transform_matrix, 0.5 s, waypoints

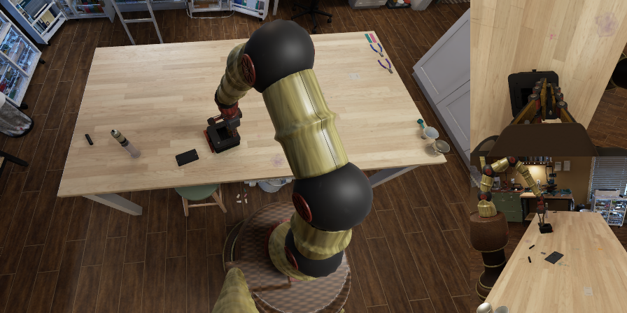R 550 148 110, 6 -9 -99, -94 -33 -3, 8. Base. Camera 38 189 965, 42 -4 -91, -9 -100 0
matrix: 0.323 -0.944 0.064 0.550 -0.940 -0.328 -0.088 0.148 0.104 -0.032 -0.994 0.110; gripper: 0.008
base: 0.000 0.000 0.000

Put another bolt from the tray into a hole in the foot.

matrix: 0.323 -0.944 0.061 0.551 -0.940 -0.328 -0.099 0.148 0.113 -0.026 -0.993 0.105; gripper: 0.005
